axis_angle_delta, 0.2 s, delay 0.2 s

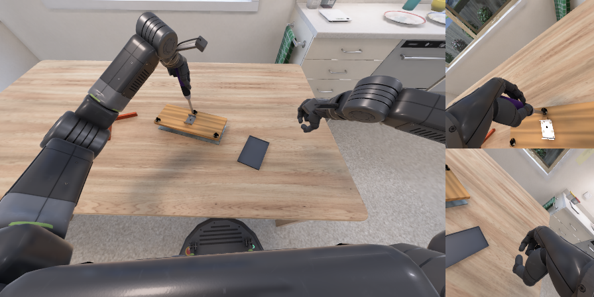R 432 -299 163, 0 0 -100, 100 0 0, 1, tips 17 35 106, 18 59 107, 6 43 74, -10 40 66, -21 39 60. L 629 106 200, -3 -2 -100, -100 -1 3, 9, tips 30 -37 121, 24 -60 124, 6 -63 124, -11 -43 56, -22 -42 51. Base. Head -3 53. Camera 105 -7 559, 53 -3 -84, -6 -100 0

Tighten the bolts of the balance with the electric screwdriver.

right position: 0.1 0.0 0.0; rotation: -0.11 0.98 -0.19 0.1; thumb: 0.0 0.0 0.0; index: 0.0 0.0 0.0; middle: 0.0 0.0 -0.1; ring: 0.0 0.0 0.0; little: 0.0 0.0 0.0
left position: -0.1 0.1 -0.8; rotation: 0.55 0.84 0.05 1.3; gripper: 0.0; thumb: -1.1 -1.8 -0.7; index: -0.2 1.0 -0.4; middle: 0.0 1.1 -0.5; ring: 0.1 0.0 0.0; little: 0.1 0.0 0.1
base: 0.0 0.0 0.0
